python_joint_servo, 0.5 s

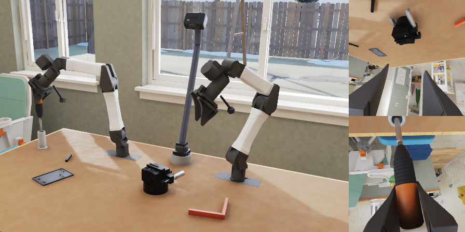R joints -75 9 74 52 90 0, 172 -723 252, 18 -69 -71, 97 25 0, 36. L joints 38 -30 91 79 83 -8, 205 167 291, 43 -49 -76, 75 66 0, 64. Camera 1555 667 728, -87 -40 -28, -42 91 2
right.servo_j([-1.310, 0.151, 1.296, 0.906, 1.576, 0.003])
right.gripper.move(0.036)
left.servo_j([0.668, -0.527, 1.589, 1.377, 1.446, -0.139])
left.gripper.move(0.064)

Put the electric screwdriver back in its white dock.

right.servo_j([-1.309, 0.096, 1.524, 0.731, 1.578, 0.004])
right.gripper.move(0.026)
